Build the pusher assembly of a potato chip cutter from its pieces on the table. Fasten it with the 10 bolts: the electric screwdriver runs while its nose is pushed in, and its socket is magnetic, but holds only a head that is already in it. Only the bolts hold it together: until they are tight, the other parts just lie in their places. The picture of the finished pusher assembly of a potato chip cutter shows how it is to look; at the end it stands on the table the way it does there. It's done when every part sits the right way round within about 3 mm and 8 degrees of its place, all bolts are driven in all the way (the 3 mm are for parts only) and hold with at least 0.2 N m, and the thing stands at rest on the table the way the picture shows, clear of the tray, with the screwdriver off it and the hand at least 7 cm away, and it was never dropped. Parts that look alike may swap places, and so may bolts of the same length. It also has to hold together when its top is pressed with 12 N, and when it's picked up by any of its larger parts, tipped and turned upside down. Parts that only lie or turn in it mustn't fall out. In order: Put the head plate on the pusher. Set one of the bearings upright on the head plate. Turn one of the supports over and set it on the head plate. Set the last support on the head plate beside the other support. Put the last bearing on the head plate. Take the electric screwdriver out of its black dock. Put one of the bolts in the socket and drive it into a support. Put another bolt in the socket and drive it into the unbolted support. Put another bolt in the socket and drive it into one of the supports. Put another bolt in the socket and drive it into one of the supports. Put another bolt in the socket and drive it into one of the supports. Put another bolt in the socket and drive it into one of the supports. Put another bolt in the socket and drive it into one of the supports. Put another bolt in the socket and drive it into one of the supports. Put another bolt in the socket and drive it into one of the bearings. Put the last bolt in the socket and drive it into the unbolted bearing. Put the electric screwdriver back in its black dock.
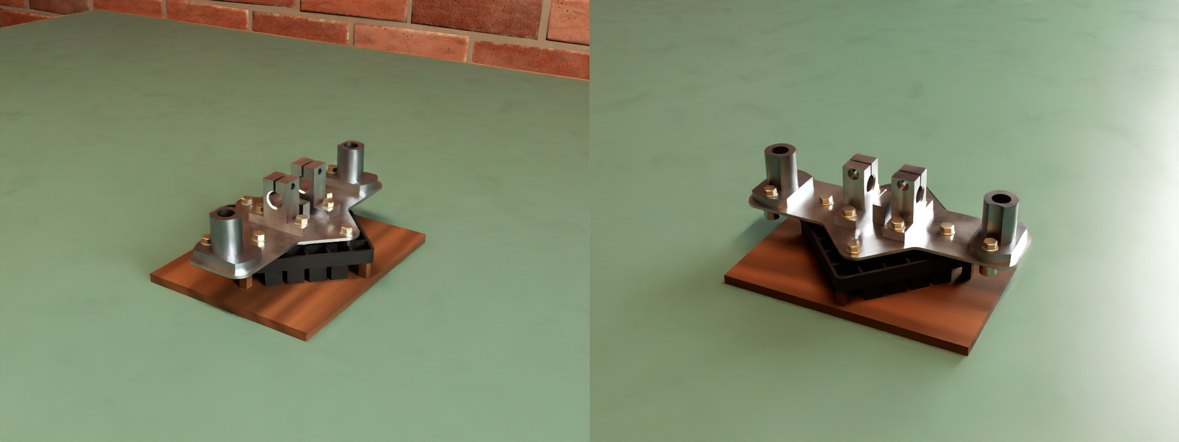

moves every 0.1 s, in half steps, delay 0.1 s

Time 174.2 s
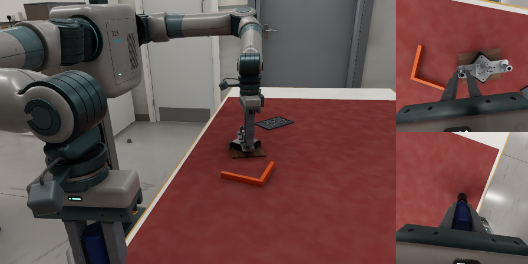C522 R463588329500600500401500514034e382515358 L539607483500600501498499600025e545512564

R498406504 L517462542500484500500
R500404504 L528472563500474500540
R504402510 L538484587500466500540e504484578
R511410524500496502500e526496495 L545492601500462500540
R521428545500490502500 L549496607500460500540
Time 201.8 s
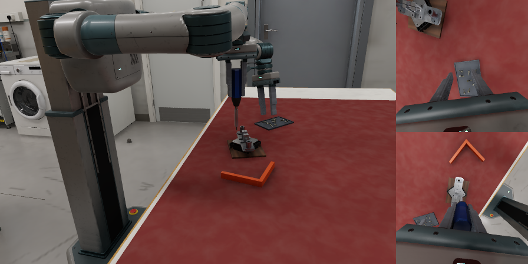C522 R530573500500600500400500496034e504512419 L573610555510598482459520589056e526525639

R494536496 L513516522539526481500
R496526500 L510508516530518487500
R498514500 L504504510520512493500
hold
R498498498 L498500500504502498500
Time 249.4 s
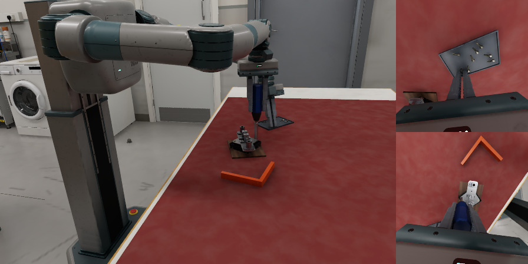C522 R549586500500600500400500497034e506520426 L575621547510594467596500527007e521545639

L498500500502500500493
hold
hold
hold
hold
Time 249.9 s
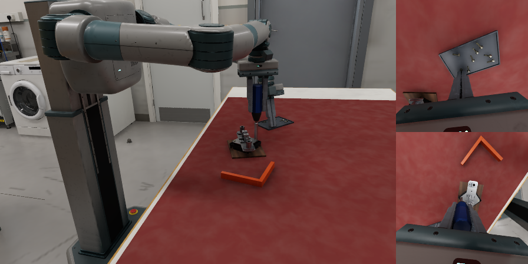C522 R549586500500600500400500497034e506520426 L575621547510594467596500527002e521545638

hold
hold
hold
hold
hold
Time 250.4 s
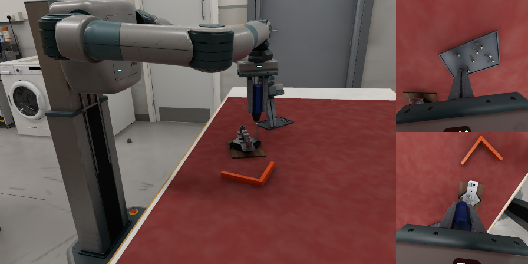C522 R549586500500600500400500497034e506520426 L575621547510594467596500527003e521545638

hold
hold
L498498498
R498508498 L498496498
L496488496498496502500
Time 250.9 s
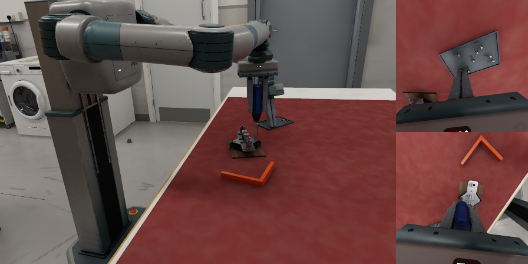C522 R549586500500600500400500497034e506521426 L575621547509594467596500527003e521545638

L496476494496492504500
L492468488492480510500
L488466482488468516500
L483466478485458524500
L479466475483452530500
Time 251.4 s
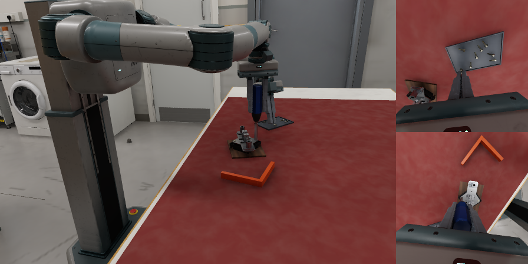C522 R549587500500600500400500497034e506521426 L573615544507592462589511544003e520544639

L477468475483448532500
L477470473483448534500
L477470473483448536500
L477470473483448538500
L477476473485448538500e498502500
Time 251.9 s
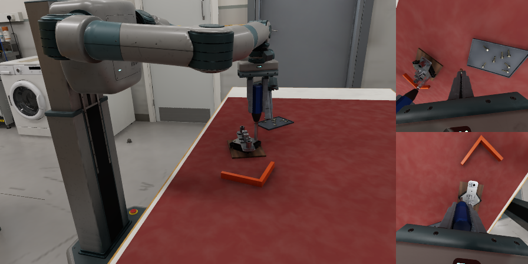C522 R549587500500600500400500497034e506521426 L568608539500588452558539572003e519545640

L477480473485448540500
L477486473487450542500
L479492475487452542500
L479494473489452544500
L477496473489452544500
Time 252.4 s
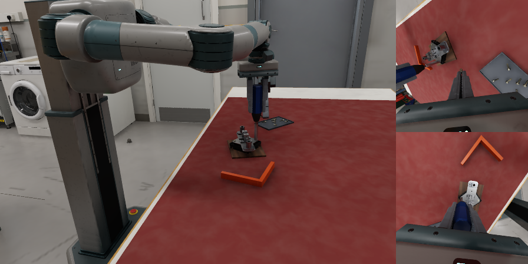C522 R549587500500600500400500497034e506520426 L563605532492580441505559580003e518547641

L477496473489454546500
L477496473489456546500
L477496475491456548500
L477498475493456548500
L477498473493458550500
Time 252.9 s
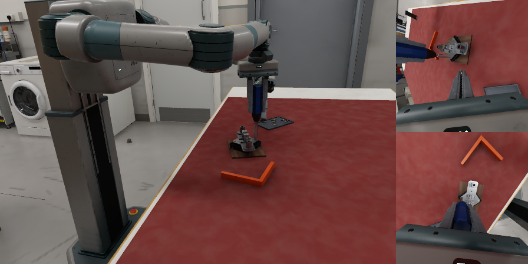C522 R549587500500600500400500497034e506520426 L559605527487573433460558571003e517550640

L477502473493460550500e500512494
L477506473493460552500
L479508475495462554500
L477508475495462554500
L477506475495464554500
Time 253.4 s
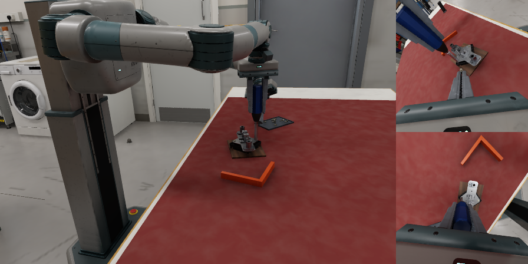C522 R549587500500600500400500497034e506521426 L554606521480562424418532547003e516554639

L479508475497466552500
L479510475497470550500
L483518474499476542500
L485526476499484530500
L489530478500490516500
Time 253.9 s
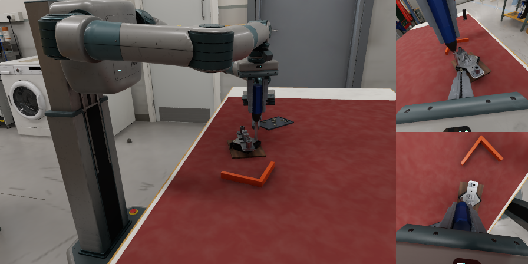C522 R549587500500600500400500497034e506521426 L550610516477554419405503530003e515559637

L491534480500496508500
L494532484
L494530490
L496522494
L498518498
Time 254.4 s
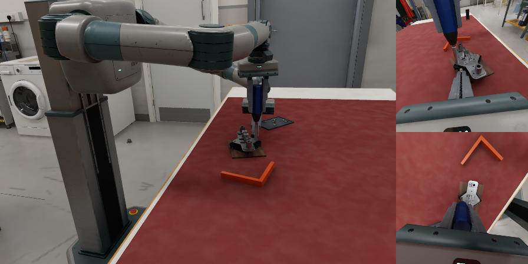C522 R549587500500600500400500497034e506521426 L549617513476553419404500528003e515563634

L498514498
L498512498
L498508498
hold
L498510498
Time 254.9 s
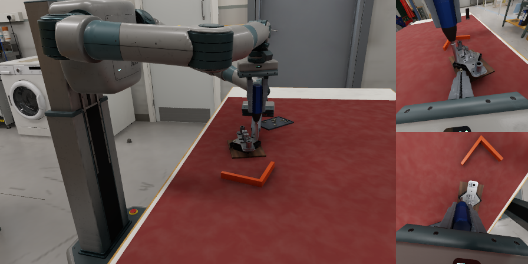C522 R549586500500600500400500497034e506521426 L549618513476552418404500528003e514564633

hold
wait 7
R498506498
R498500498
R498494498
R496490498
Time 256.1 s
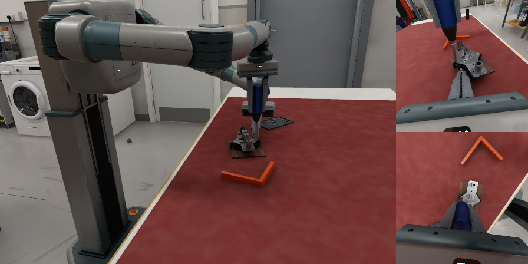C522 R549586500500600500400500497034e506520426 L549618513476552418404500528003e514565633

R496490498
R496486498
R498480498
hold
hold
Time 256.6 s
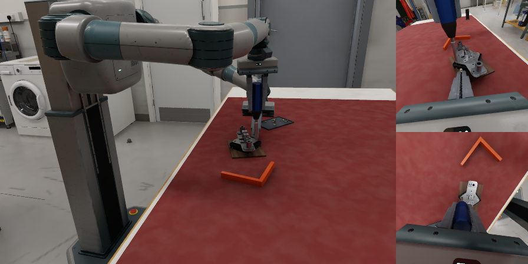C522 R548584500500600500400500497034e506519426 L549618513476552418404500528003e514565633

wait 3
R498496498
hold
R498492498 L498506498
R500486498 L498502498
R500472498 L498492498
R498460498 L498478502
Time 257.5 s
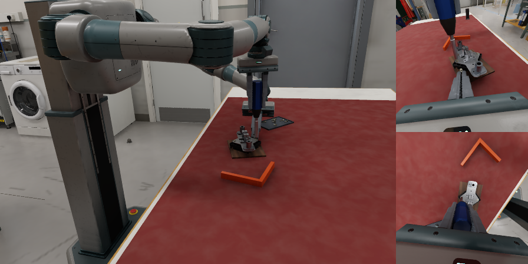C522 R549581500500600500400500498034e506518426 L549618513476553419404500528003e514564633

R496446500 L500460506
R496438504500496500500 L502448518
R502440510500490500500 L509442530e503464524
R507450520500478500500 L517440546498500500500
R513464532500464500500 L528442563
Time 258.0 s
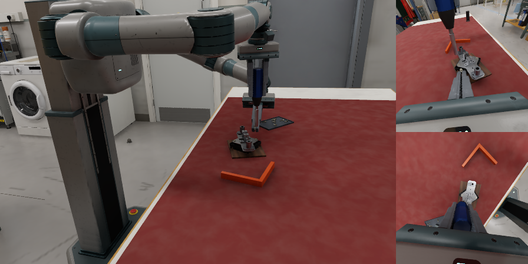C522 R549570501500600500400500491034e507511428 L551608518477553419404500528003e515557638

R517474546500450500500 L534448575496500500500
R521480553500440500500 L536456575
R524482555500436498500 L532466565496500502500
R524484555500434498500 L521476541
R524484555500434498500 L511486522
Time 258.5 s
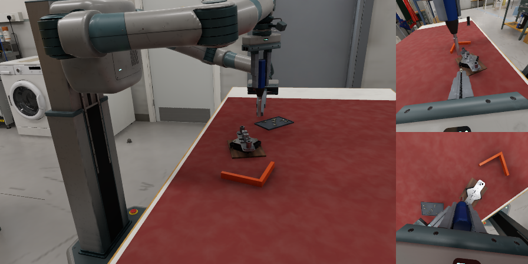C522 R555566513500600500414500449034e511507441 L559599533476551417404500528003e512552645

R524484555502434500500 L502492506
R524484557502434500500
R524484557500434498500
R524486555500436498500
R519486547500444498500
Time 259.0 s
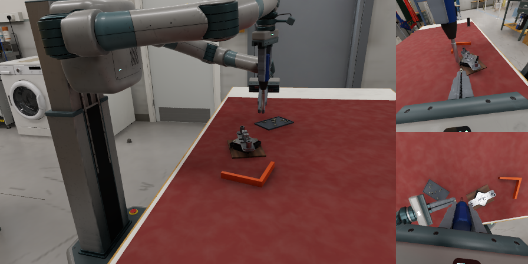C522 R561563528499600500455500411034e513505457 L559598534476551417404500528003e512552645

R515488538500454498500
R509490524500470498500
R504492512500484498500
R500494502502494500500
hold
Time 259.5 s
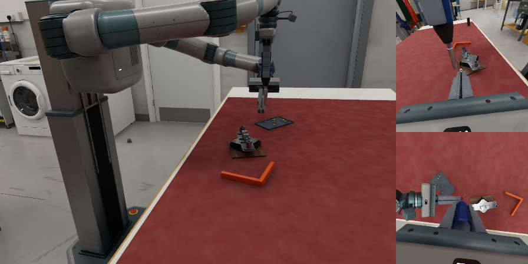C522 R564562532500600500472500404034e513504464 L559598534476551417404500528003e512552645

R496496498
hold
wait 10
R494496500
R492496500
R488498500
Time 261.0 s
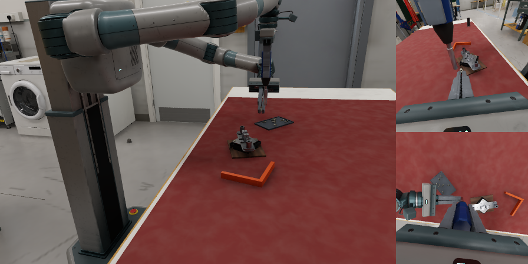C522 R563562532500600500472500404034e513504464 L559598534476551417404500528003e512552645

R486500498
R484500500
R484500500
R486498500
R488498500
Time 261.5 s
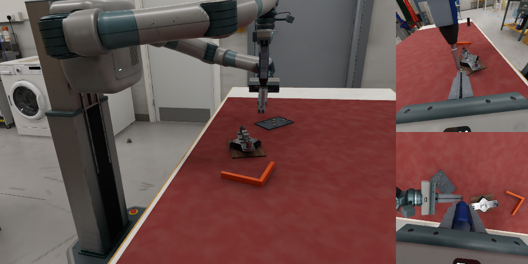C522 R561563533500600500472500404034e513505462 L559598534476551417404500528003e512552645

R492498500
hold
R496498498
R498498498
R498500498
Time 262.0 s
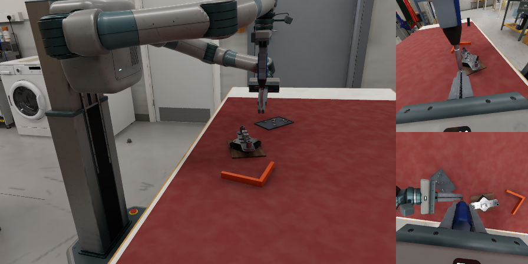C522 R560564533500600500472500404034e513505462 L559598534476551417404500528003e512552645

hold
R496500500
R496500500 L498496500
R496496498
R496494498
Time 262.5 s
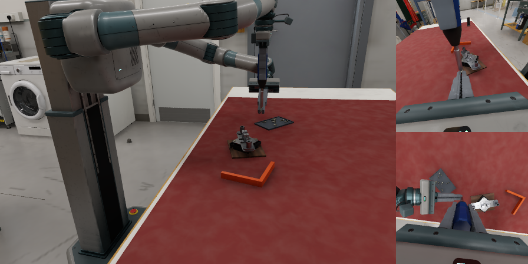C522 R560565533500600500472500404034e513505462 L559599534476551417404500528003e512552645

hold
hold
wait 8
R496496496
R494496496
R494498494
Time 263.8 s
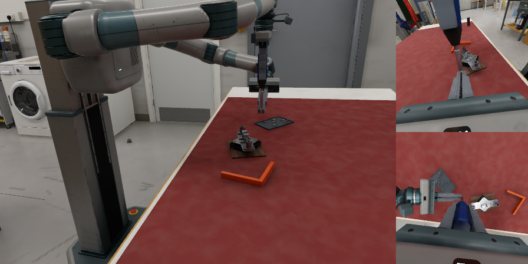C522 R560564533500600501472500404034e513505461 L560598534476551417404500528003e512552645

hold
R496496502
R498496506
R500496510
hold
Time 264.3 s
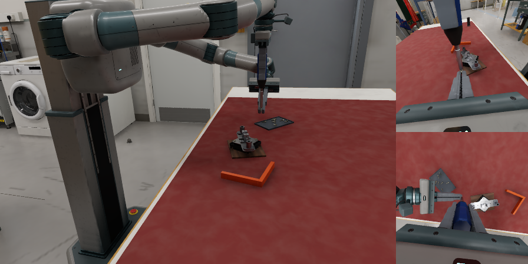C522 R560564533500600500472500404034e513505462 L560598534476551417404500528003e512552645

hold
R498496496
R496496492 L496496496
R496496490
R496496494
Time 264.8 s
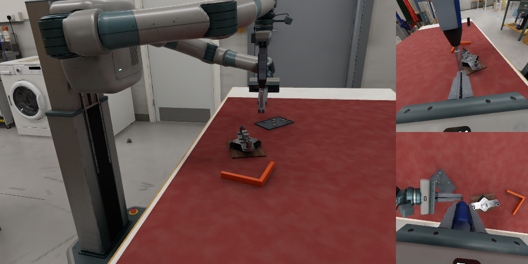C522 R560564533500600500472500404034e513505462 L559598534476551417404500528003e512552645

R496496498498492500500
R498498500498472500500
R498498500498452498500
R498500500500434498500
R496500498500428498500
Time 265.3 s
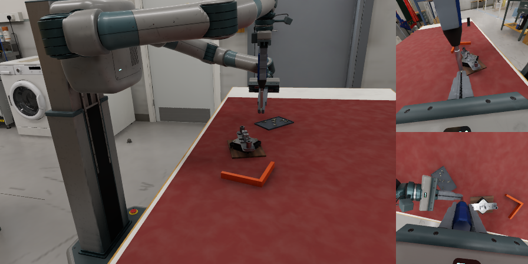C522 R560565533500600500492500400034e513505462 L559598534476551417404500528003e512552645

R496500498500430500500
R496498498498454500500
R498498498498502500500
R498498498498550500500
R496498496500582500500
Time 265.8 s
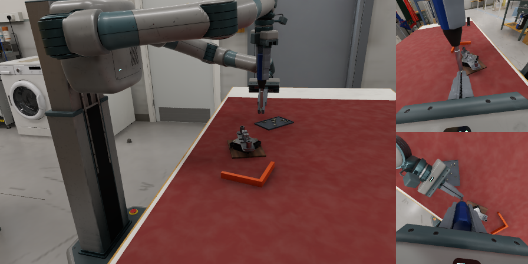C522 R560565533499600500522500402034e513505462 L559599534476551417404500528003e512552645

R496498496500596498500
R496498496500602498500
R496498498500606498500
R496498498500610500500
R498496498500586500500
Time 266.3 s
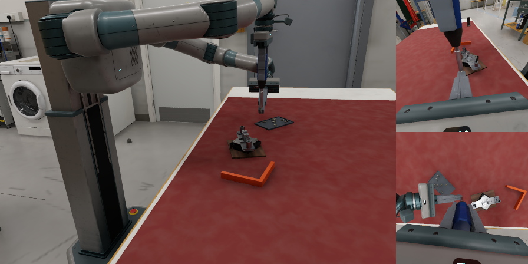C522 R560565533500600500448500415034e513505462 L559598534476551417404500528001e512552645

R498496498500524500500
R498496498500464498500
R496494500502430498500
R496494500502432500500
R498494500500456500500
